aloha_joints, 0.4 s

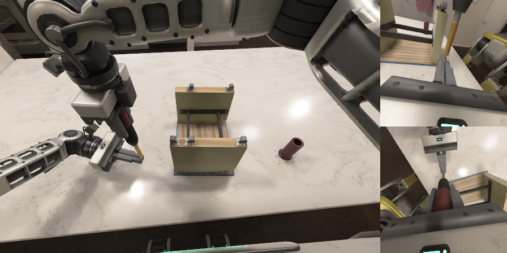R joints 100 -8 -93 87 -80 87 12, 340 125 1024, 0 0 -100, 99 -14 0, 30. L joints 30 50 -61 80 143 -74 66, 343 136 855, -25 -95 -17, -97 26 0, 2. Torso joints 443. Base. Head -4 53. Camera 114 -5 1308, 60 -4 -80, -7 -100 0
[0.517, 0.868, -1.056, 1.397, 2.498, -1.297, 1.159, 0.01, 1.743, -0.131, -1.618, 1.511, -1.393, 1.515, 0.205, 0.27, 0.443, 0.000, 0.000, 0.000, -0.069, 0.923]

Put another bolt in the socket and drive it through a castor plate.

[0.518, 0.881, -1.051, 1.428, 2.499, -1.284, 1.178, 0.00, 1.745, -0.131, -1.617, 1.512, -1.392, 1.516, 0.205, 0.18, 0.443, 0.000, 0.000, 0.000, -0.069, 0.922]
